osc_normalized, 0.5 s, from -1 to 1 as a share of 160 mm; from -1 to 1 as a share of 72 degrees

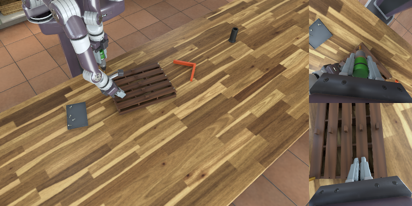R 444 7 61, 0 53 -85, 100 0 1, 8. L 289 -15 187, 0 1 -100, -50 86 0, 34. Base. Camera 1247 -292 1022, -54 33 -77, 51 86 1

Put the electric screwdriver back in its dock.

[0.000, 0.000, 0.000, 0.000, 0.000, 0.000, 0.81, 0.000, -0.002, 0.000, 0.000, 0.000, 0.000, 0.97, 0.000, 0.000, 0.000]
